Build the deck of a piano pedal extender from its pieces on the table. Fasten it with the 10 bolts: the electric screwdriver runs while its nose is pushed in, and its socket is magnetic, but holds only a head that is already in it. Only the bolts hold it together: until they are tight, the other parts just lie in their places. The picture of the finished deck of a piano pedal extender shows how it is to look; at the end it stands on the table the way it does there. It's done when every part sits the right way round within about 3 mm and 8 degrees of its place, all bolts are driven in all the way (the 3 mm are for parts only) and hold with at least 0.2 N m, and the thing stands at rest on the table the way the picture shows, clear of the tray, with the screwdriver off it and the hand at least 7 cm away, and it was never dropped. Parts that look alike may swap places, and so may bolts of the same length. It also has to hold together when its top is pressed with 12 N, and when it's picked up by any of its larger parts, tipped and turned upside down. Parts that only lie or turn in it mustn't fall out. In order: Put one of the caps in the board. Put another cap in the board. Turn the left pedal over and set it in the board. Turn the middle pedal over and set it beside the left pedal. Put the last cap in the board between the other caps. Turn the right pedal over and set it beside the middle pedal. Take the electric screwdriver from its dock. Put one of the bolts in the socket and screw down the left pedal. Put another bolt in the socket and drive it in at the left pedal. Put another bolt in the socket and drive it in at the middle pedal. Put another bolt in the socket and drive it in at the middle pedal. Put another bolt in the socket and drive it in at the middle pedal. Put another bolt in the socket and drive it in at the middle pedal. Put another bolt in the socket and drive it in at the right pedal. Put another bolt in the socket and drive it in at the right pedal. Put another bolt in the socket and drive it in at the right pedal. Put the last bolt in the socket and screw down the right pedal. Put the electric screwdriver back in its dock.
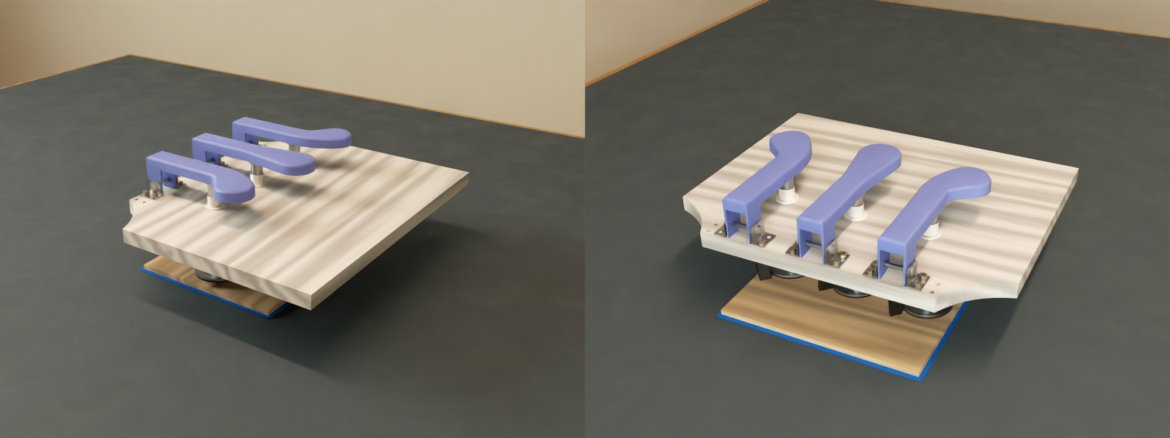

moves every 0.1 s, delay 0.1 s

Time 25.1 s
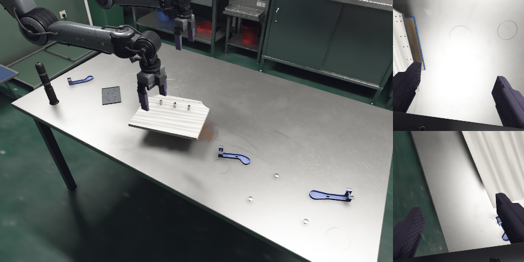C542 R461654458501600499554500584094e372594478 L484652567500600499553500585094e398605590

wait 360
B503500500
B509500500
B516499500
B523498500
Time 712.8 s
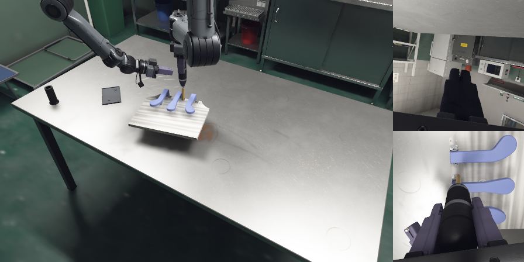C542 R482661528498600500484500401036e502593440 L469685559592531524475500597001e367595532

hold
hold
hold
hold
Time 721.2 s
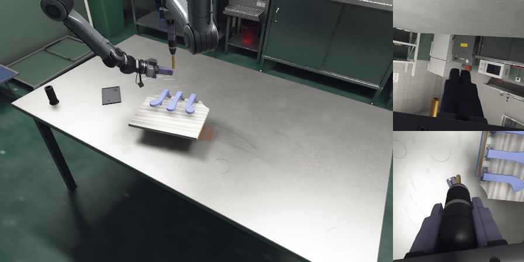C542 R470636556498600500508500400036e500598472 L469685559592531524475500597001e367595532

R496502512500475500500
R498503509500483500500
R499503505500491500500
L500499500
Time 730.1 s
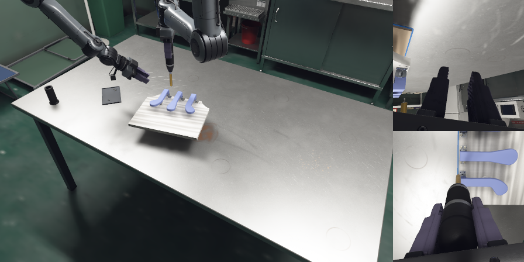C542 R468649536498600501487500401036e508596454 L435694556569570519494479598027e344585540

R500521497499501500500 L453514497503510524500
R500512500 L453514497502511523500
L452514497500511523500
L452513497499511523500e496491515
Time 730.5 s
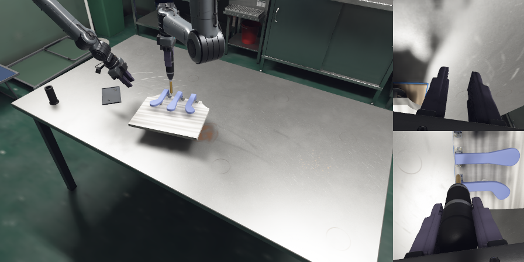C542 R468656535498600500484500401036e505596451 L413700555543589514518477596027e337579545

L451512497499512523500
L451512498498512523500
L452513497496512523500
L461516497496510519500
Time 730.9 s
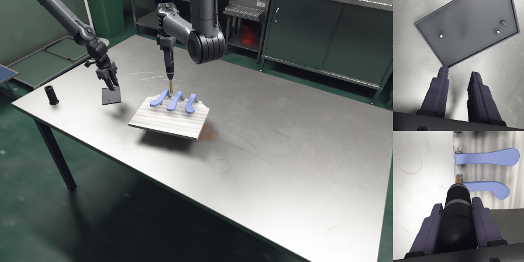C542 R468656535498600500484500401036e506596451 L389706554507600506544492589027e337576551

L471521498497508513500
L484523498498504507500
L496522500499501503500
L501514500
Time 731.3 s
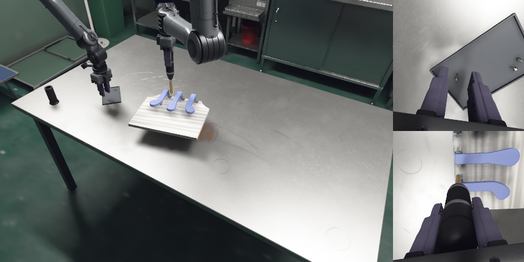C542 R468656535498600500484500401036e506596451 L380714553495600503551500586027e342579551

hold
hold
hold
hold
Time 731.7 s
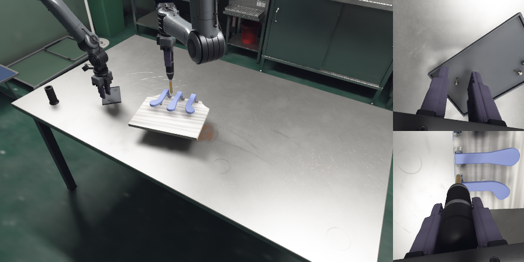C542 R468656535498600500484500401036e505596451 L381716553494600503551501586027e345582550

hold
hold
hold
hold
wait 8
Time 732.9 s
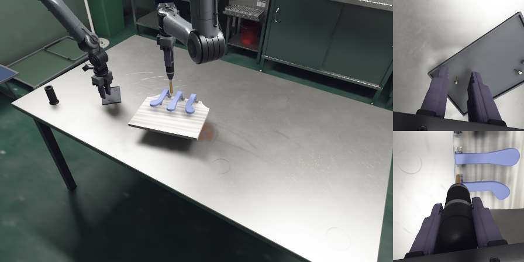C542 R468656535498600500484500401036e506596451 L381716553494600503551501586027e345582550

hold
hold
hold
hold
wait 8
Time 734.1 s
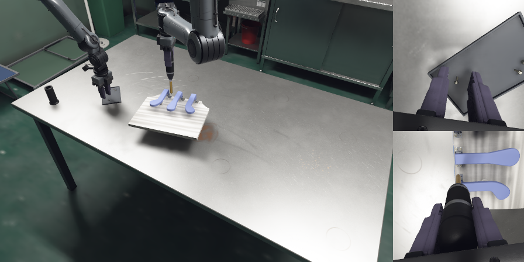C542 R468656535498600500484500401036e506596451 L381716553494600503551501586027e345582550

hold
hold
hold
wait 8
R498501498 L500503500500500500481
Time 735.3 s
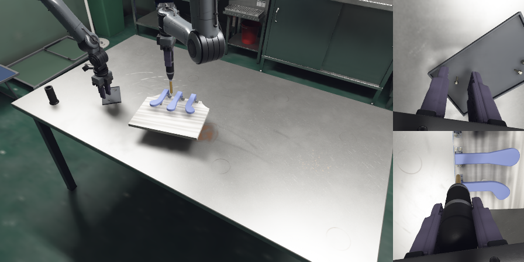C542 R468656535498600500484500401036e506596451 L381716553494600503551501586027e345582550

R496505494 L500508500
R496506493 L501510500
R498504497 L500510500
R499502501 L500508501
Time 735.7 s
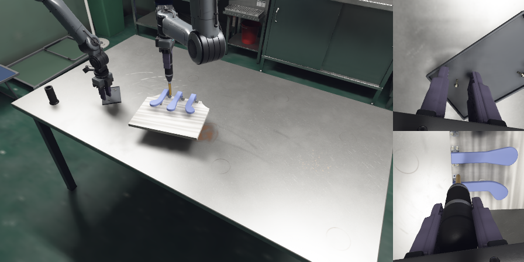C542 R467659532498600500484500401036e506596450 L381719553494600503551501586026e348584549

L500506500
R500500501 L500503500
R500500501 L500502500
R499500501
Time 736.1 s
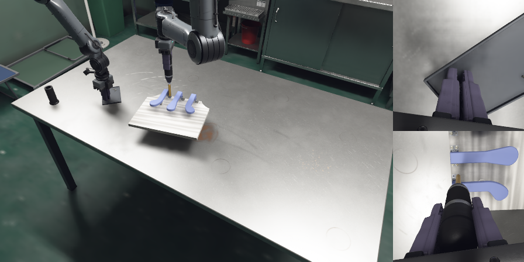C542 R466659533498600500484500401036e505596450 L381721553494600503551501586007e349585548

L500501500
R500500500
L500501500
hold
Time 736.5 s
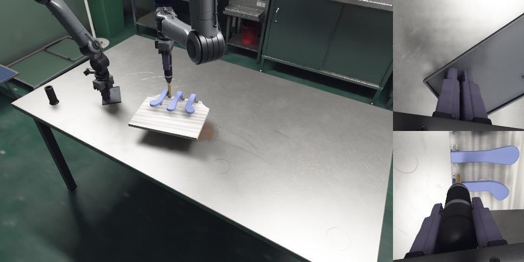C542 R466660533498600500484500401036e505596451 L381722553494600503551501586007e350585548

hold
L499501500500500500493
hold
R500499500
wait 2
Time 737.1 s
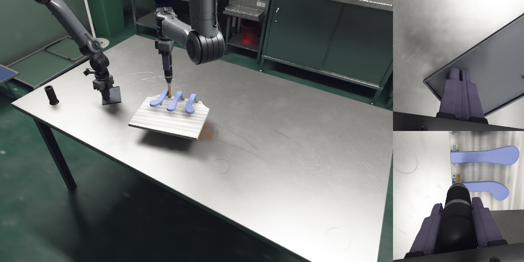C542 R466660533498600500484500401036e505596450 L381722553495600503551500586002e350585548

R500499500
hold
R500500500
hold
hold
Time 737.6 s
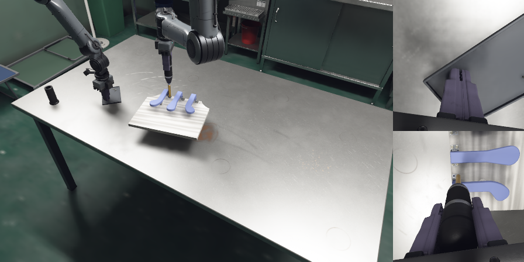C542 R466660533498600500484500401036e505596450 L381722553495600503551500586001e350585548

hold
R500499500
R500500500
hold
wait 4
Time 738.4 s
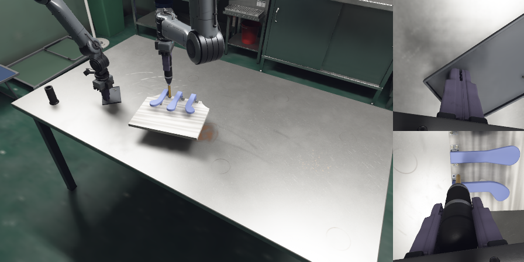C542 R466661533498600500484500401036e505596450 L381722553495600503551500586001e350585548

hold
hold
hold
hold
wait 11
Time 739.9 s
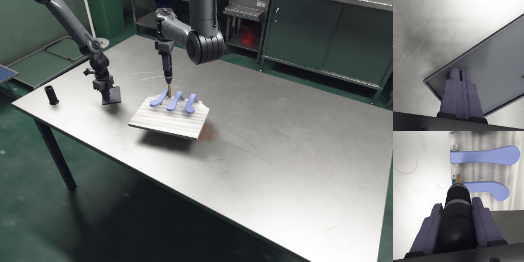C542 R466661533498600500484500401036e505596450 L381722553495600503551500586001e350585548

hold
hold
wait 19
L500499500
R500499501 L500486500
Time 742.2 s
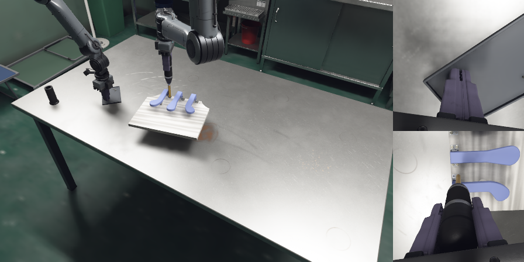C542 R466661533498600500484500401036e505596450 L381722553494600503551501586001e350585548

R499500501 L504471501501499498500
L517468503502495492500
R500500500501500500500 L534472502503491484500
R503500499 L546476501503488479500e485491498
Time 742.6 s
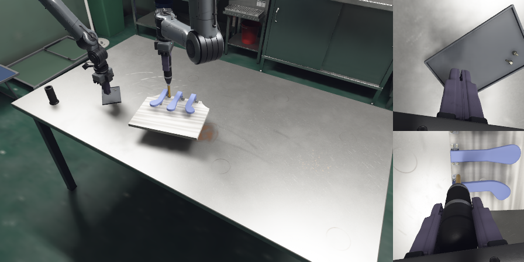C542 R466661533498600500485500401036e505596451 L386711554503600505546495589001e341580550

R502500499 L550479502503487476500
L552481503503487474500
L552481502501487473500
R499500501 L552481502500487473500
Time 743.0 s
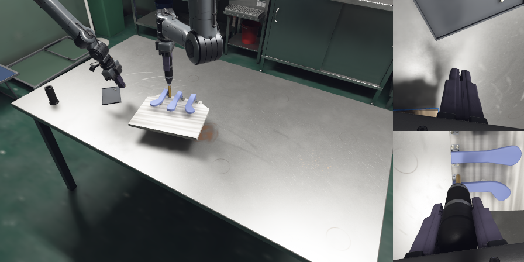C542 R466661533497600501484500401036e504596450 L410701554540591513519478596001e337578546

R498500503 L551480502499488473500
L550480502497489473500
L550479502496489473500e515513488
R500500498 L550478502495490473500
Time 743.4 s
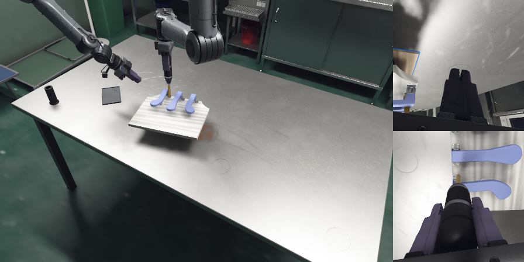C542 R466661534498600500484500401036e504596451 L430694555567572519496478598001e339582541

R500500496 L549478502495492473500
R500500496 L547479502494493474500
L546480502494495475500
R501500501 L541488504495497482500
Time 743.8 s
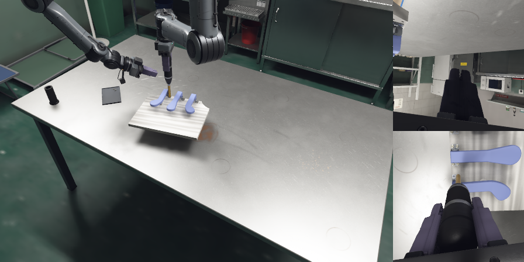C542 R466661532498600501484501401036e505596450 L452685556588543523478493597001e349589535

R502500504 L535498506497498490500
L530504507499499496500
L525506506
L514505503500500500500
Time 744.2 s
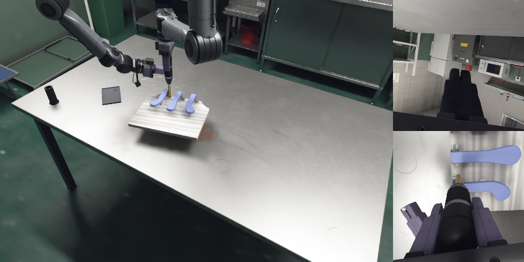C542 R466661533497600500484499401036e503596450 L468685558592531523475500597001e366595532

R499499500
hold
L499500501
hold
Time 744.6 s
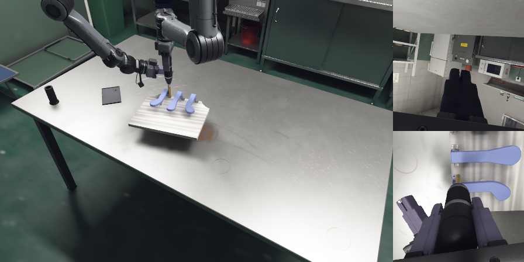C542 R466661533498600500484500401036e504596451 L469685558592530524475500597001e367595532

hold
hold
hold
hold
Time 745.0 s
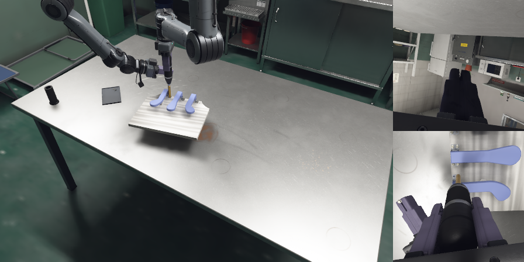C542 R466661533497600500484500401036e504596451 L469685559592531524475500597001e367595532

hold
hold
hold
hold
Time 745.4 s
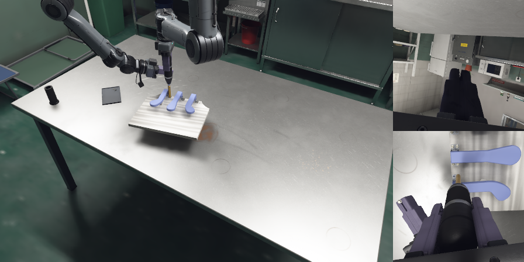C542 R466661533498600500484500401036e504596450 L469685559592531524475500597001e367595532

hold
hold
hold
hold
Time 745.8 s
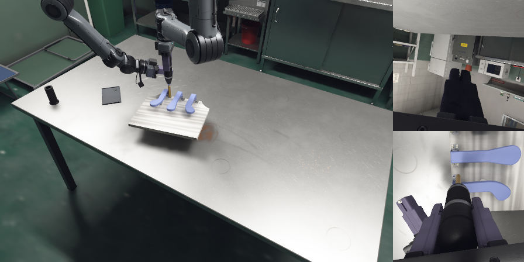C542 R466661533498600500484500401036e504596451 L469685558592531524475500597001e367595532

hold
hold
hold
hold
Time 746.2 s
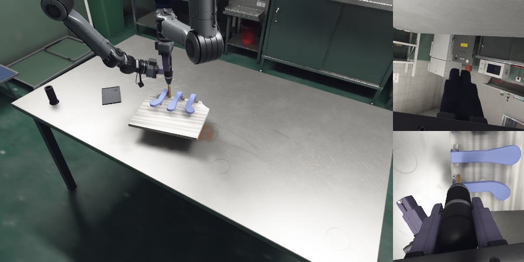C542 R466661533498600500484500401036e504596450 L469685559592531524475500597001e367595532

hold
hold
hold
R500500500
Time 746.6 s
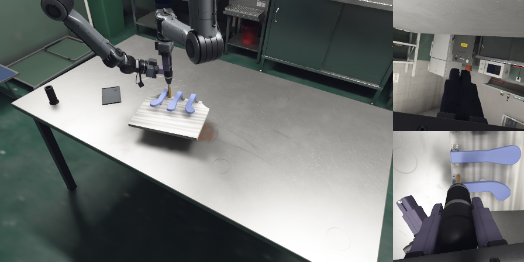C542 R466661533498600500484500401036e505596451 L469685559592531524475500597001e367595532

R500501501
R500502500
R500503501
R499504500
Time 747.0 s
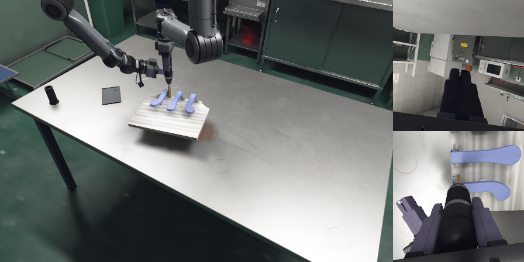C542 R466661533498600500484500401036e504596450 L469685559592531524475500597001e367595532

hold
R500503500
hold
hold
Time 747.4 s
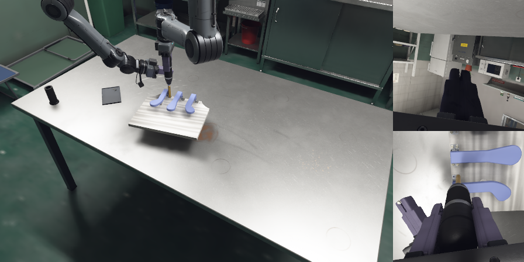C542 R466662533498600500484500401036e504596451 L469685559592531524475500597001e367595532

hold
hold
hold
hold
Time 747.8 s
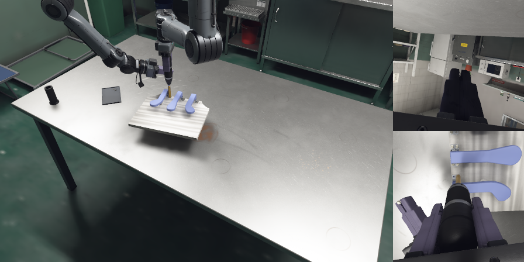C542 R466662533498600500484500401036e504596451 L469685559592531524475500597001e367595532

R500500500
R500499500
hold
hold
